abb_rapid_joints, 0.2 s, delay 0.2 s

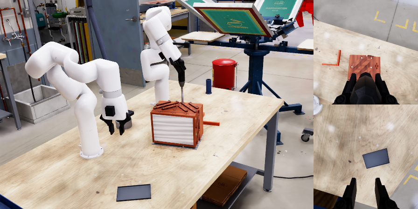R joints 34 -33 -43 128 -22 79 -112, 400 -451 290, 0 0 -100, 92 40 0, 34. L joints 27 -11 24 102 -25 78 -107, 419 23 423, 47 17 -86, 32 -95 -1, 34. Camera 1299 -1315 907, -57 72 -39, 80 59 -7
T_ROB_R: MoveAbsJ [34.4,-33.2,-42.7,127.9,-22.3,78.7,-111.9], vmax, fine, tool0;
T_ROB_R: g_MoveTo 34.3;
T_ROB_L: MoveAbsJ [27.2,-10.5,23.9,102.4,-24.9,77.7,-107.1], vmax, fine, tool0;
T_ROB_L: g_MoveTo 34.3;

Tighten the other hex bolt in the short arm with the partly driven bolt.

T_ROB_R: MoveAbsJ [34.4,-33.2,-42.6,128.0,-22.4,78.8,-111.9], vmax, fine, tool0;
T_ROB_L: MoveAbsJ [29.5,-20.1,19.8,111.8,-20.4,72.0,-117.6], vmax, fine, tool0;
T_ROB_L: g_MoveTo 0.0;
